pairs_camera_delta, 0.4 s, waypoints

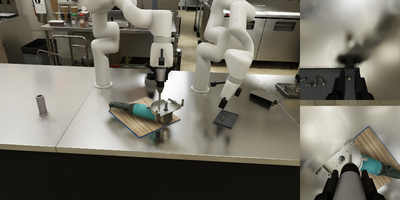R 50 -108 1044, -2 95 31, -100 -4 4, 38. L 406 19 1264, -20 80 57, 55 -39 74, 15. Camera 674, 3 -88 -48

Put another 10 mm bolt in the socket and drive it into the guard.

R: position x=+1 y=-16 z=-9 rotation rx=+0.2 ry=-0.1 rz=+0.1 grip=-38 | L: position x=+0 y=+0 z=+0
